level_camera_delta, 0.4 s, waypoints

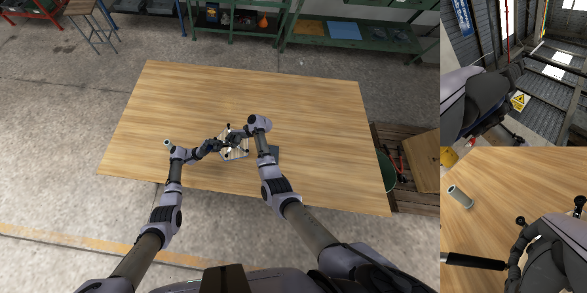R 48 766 296, -49 54 -68, -49 48 73, 0, tips 16 40 108, 21 51 109, 5 45 63, -12 43 56, -28 40 51. L 1 588 195, 78 -35 -53, -22 63 -74, 0, tips 66 -94 79, 22 -46 78, 5 -43 75, -11 -39 73, -29 -47 74. Base. Camera 890, 0 93 36, 100 0 0

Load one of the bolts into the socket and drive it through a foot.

R500498498500500500501t502505498i500495496m500500501r500499501l500500501 L500499501501500500500t498499500i500500497m500498496r500499495l500500499 B501500500
